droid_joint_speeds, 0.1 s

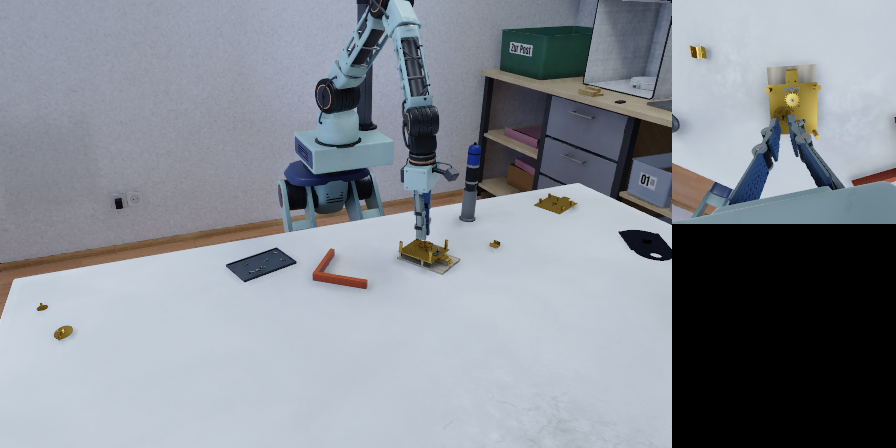R joints -18 36 -18 105 22 42 124, 516 50 70, 0 7 -100, 67 -74 -5, 15. Torso joints 305. Base. Camera 1583 -561 663, -85 30 -43, 34 94 -1

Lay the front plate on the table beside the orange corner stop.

[-0.05, -0.14, -0.07, -0.02, -0.07, 0.16, 0.06, 0.89, 0.000, 0.000, 0.000, 0.00]
